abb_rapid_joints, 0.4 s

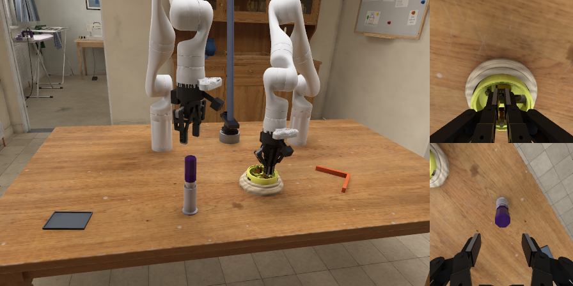R joints 11 27 7 79 -3 73 47, 551 -266 261, 0 0 -100, 79 -62 0, 60. L joints 53 42 25 93 -21 50 -33, 464 25 87, 1 0 -100, 24 -97 0, 8. Camera 1357 -371 578, -90 20 -39, 20 98 4
T_ROB_R: MoveAbsJ [11.4,27.3,6.6,79.4,-3.1,73.5,47.3], vmax, fine, tool0;
T_ROB_R: g_MoveTo 60.5;
T_ROB_L: MoveAbsJ [52.6,41.7,25.1,92.9,-21.3,49.8,-33.1], vmax, fine, tool0;
T_ROB_L: g_MoveTo 7.7;

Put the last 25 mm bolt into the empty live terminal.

T_ROB_L: MoveAbsJ [52.5,41.9,25.0,92.9,-21.4,49.5,-33.0], vmax, fine, tool0;
T_ROB_L: g_MoveTo 0.0;
